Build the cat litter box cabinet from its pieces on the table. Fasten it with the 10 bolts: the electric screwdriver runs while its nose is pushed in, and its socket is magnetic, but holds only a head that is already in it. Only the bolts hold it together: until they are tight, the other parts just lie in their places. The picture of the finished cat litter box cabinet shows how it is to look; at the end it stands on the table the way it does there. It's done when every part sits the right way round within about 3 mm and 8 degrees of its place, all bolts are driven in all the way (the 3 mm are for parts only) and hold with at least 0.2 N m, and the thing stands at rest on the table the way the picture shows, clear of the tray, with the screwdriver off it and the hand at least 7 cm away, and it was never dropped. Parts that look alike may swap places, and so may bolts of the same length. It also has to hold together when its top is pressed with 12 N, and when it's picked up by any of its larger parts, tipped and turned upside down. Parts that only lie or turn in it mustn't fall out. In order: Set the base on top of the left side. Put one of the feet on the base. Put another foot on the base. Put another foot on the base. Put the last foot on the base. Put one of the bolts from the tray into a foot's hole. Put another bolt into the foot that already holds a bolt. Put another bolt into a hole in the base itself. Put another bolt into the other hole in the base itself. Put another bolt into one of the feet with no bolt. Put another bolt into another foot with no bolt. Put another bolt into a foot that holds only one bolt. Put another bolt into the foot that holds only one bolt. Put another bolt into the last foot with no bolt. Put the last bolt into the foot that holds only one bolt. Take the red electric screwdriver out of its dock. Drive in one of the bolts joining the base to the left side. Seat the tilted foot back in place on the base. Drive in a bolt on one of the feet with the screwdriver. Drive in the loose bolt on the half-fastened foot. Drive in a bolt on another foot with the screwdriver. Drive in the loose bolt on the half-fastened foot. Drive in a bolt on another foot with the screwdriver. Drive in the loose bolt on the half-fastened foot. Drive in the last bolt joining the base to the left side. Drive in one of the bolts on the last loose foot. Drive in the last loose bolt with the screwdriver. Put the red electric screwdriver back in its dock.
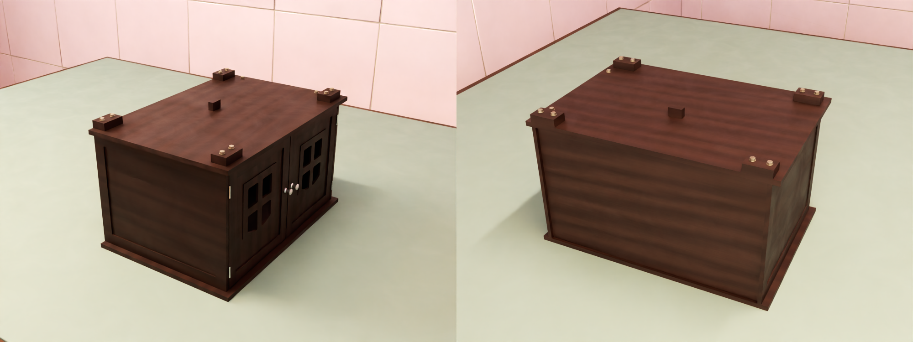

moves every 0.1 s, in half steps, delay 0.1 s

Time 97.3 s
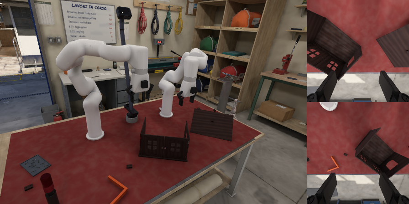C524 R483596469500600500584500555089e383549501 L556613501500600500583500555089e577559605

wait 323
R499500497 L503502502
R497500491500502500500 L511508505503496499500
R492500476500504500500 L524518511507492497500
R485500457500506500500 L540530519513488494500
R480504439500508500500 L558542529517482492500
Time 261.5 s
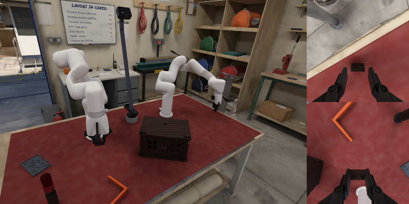C524 R440636427500600499403500474032e379550511 L660679624500600501503501400047e566575646

R583500570501512498500
R580498572500512500500e499500497
R576500574500512500500
R574498580500510500500
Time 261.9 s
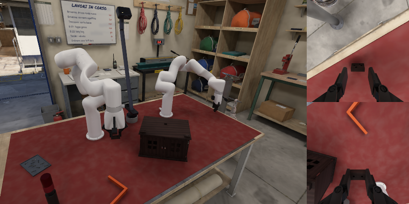C524 R457636442500600499402500482032e379550511 L660679624500600501503501400047e566575646

R569500589501510498500
R565498594501510498500
R562500594501512498500
R560500595500512500500
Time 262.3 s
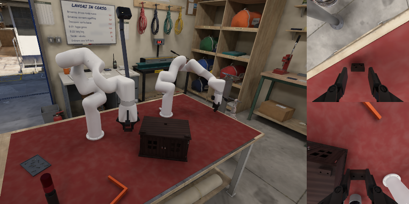C524 R471635460501600499400500490032e380550512 L660679624500600501503501400047e566575646

R554502593502512501500
R554500593500510500500
R552500592501510498500
R551498596501510498500
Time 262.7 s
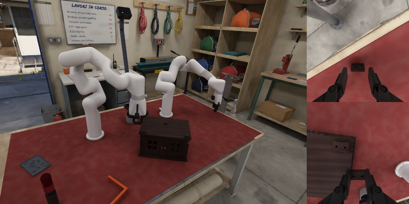C524 R482636480500600499400500498032e383549512 L660679624500600501503501400047e566575646

R547498596501512498500e520496492
R544500601500512500500
R534504590500510500500
R527508578503508499500
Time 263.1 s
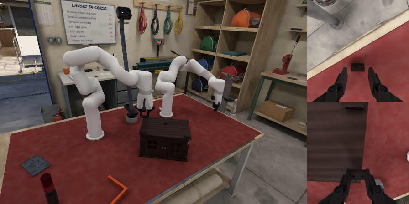C524 R491636500500600499400500506032e388548511 L660679624500600501503501400047e566575646

R519510558501506498500
R511512541500506500500
R506508521
R501508506
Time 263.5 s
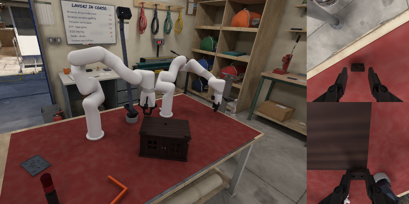C524 R493638509500600499401500510032e390548511 L660679624500600501503501400047e566575646

hold
R501502498
hold
hold
hold
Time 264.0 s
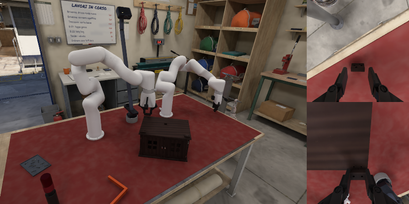C524 R494639509500600500401500510032e391548511 L660679624500600501503501400047e566575646

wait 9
R499500497
R499502494
R498504489
R499506487
R498506489
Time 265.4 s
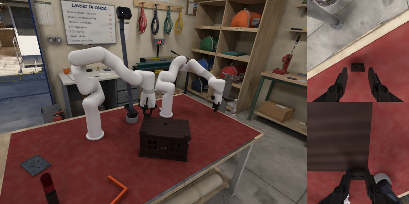C524 R493639508500600500401500510032e391548511 L660679624500600501503501400047e566575646

R499506494
hold
hold
hold
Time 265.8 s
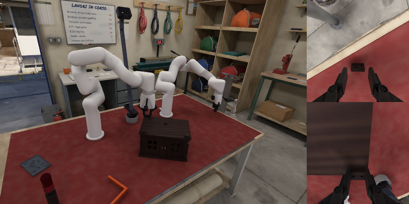C524 R493640507500600500401500510032e391548511 L660679624500600501503501400047e566575646

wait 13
R501502498
R501504498
R501506498
hold
R500504500
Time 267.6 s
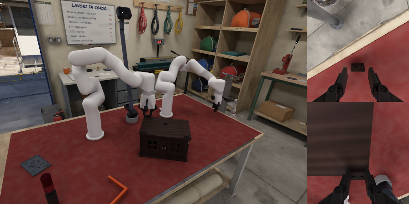C524 R493641506500600500401500510032e391547511 L660679624500600501503501400047e566575646

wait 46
R500504500500500500515
R500504500500500500512
hold
hold
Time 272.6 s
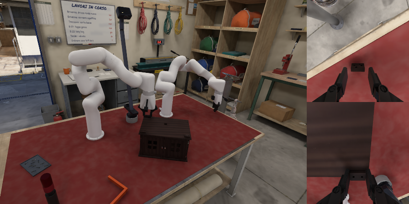C524 R493641506500600500401500510041e392547511 L660679624500600501503501400047e566575646

R502498501
R500492500
R500484500
R500468500
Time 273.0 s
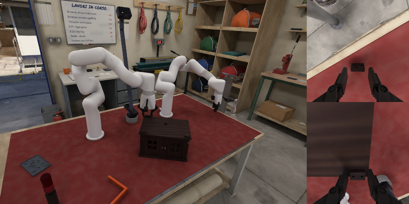C524 R493640506500600500401500510045e391548511 L660679624500600501503501400047e566575646

R502458501
R502454501
R500462500
R501476498
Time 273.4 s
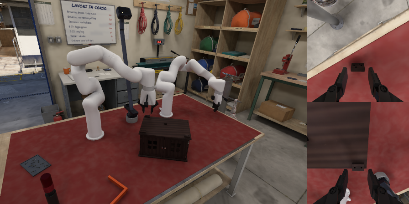C524 R494631507501600500401501510045e389548512 L660679624500600501503501400047e566575646

R501490498
hold
R500498500
hold
hold
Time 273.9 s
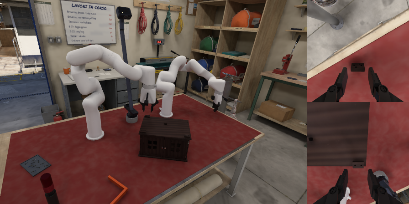C524 R494630506500600500401500510045e389548512 L660679624500600501503501400047e566575646

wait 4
R492500497
R483498493501502498500
R462496482503504499500
R442494471503506499500
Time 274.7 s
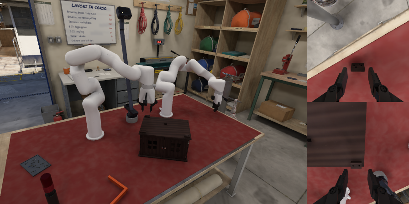C524 R490629505501600500401501511045e384549512 L660679624500600501503501400047e566575646

R424494462503508499500e423522511
R416492461503510499500
R409492456503512499500
R409490459504510498500
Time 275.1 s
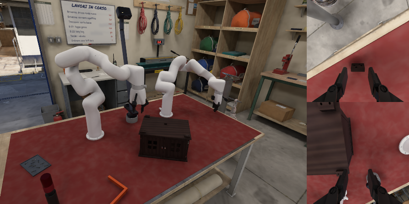C524 R473628497502600502402502518045e367555516 L660679624500600500503500400047e566575646

R411490458503510499500
R406488457503510499500e426554528
R403486458504510501500
R401486458504510501500
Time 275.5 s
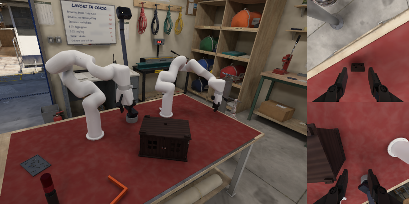C524 R454626488504600505403503525045e351566522 L660679624500600500503501400047e566575646

R402486456503512502500e453562538
R403488455502512501500
R406488457503510502500
R408488458503510502500e483544537
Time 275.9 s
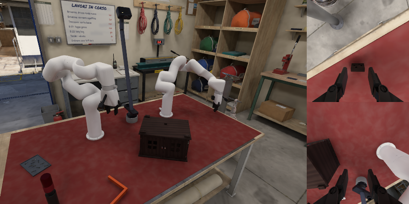C524 R434623479506600507405503532045e343579531 L660679624500600501503501400047e566575646

R417490462503510502500
R425490465502508501500
R447492475501506503500
R468494483
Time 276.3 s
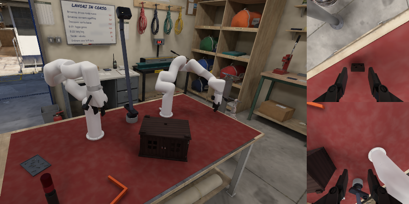C524 R420622473507599509407503537045e341585536 L660679624500600501503501400047e566575646

R484498492501502503500
hold
hold
hold
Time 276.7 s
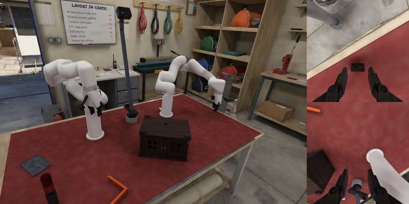C524 R417621472506599509408502538045e342586538 L660679624500600501503501400047e566575646

hold
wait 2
R500500493500502500500
R498500482499504502500e523480515
R495500468498506503500e547462531
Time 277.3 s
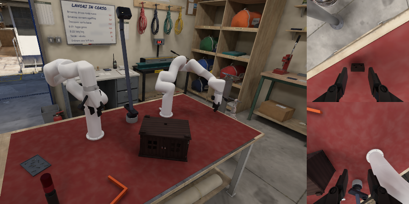C524 R417621470505599509408501540045e343584539 L660679624500600501503501400047e566575646

R492502454498508503500e570448539
R483508438498510503500e592436539
R472514426499510504500e612428531
R456522414500512507500e632420515 L500500500
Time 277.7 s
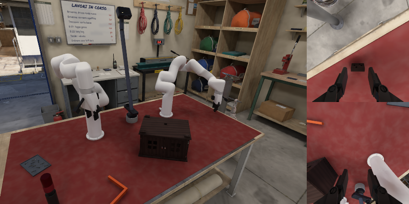C524 R415622460503600508411499545045e355575544 L660679624500600501503501400047e566574646

R436532408501512506500e639422489
R414544405502512504500e638426462
R393558412503512502500e623434433
R373570423506512502500e603442405
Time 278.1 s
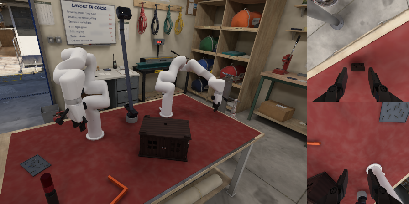C524 R397631439500599511415494553045e389555538 L660679624500600501503501400047e566574646

R359578441506512499500e575456391
R351588461506512494500e545468381
R354588485503510492500e515480387
R360590505503510492500
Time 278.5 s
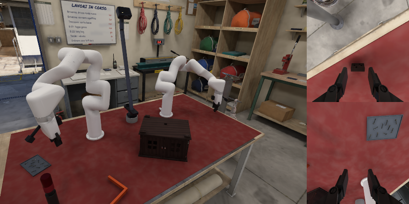C524 R368648430505599516419495559045e399547513 L660679624500600501503501400047e566574646

R375584518500508493500e473498415
R393578528500508493500
R417562527499506494500
R444544523498504496500
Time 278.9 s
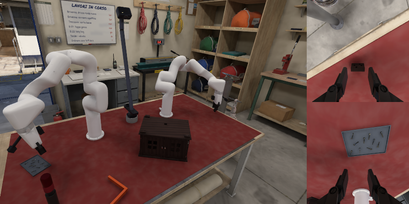C524 R346664435512598517422499563045e392548497 L660679624500600501503501400047e566575646

R466528516
R487512506
hold
hold
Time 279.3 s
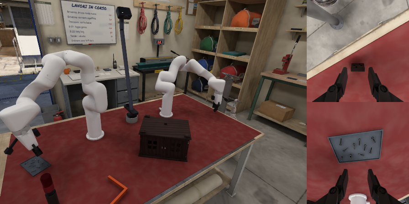C524 R341668437513598516423500564045e390548495 L660679624500600501503501400047e566575646

R500498500
hold
hold
hold
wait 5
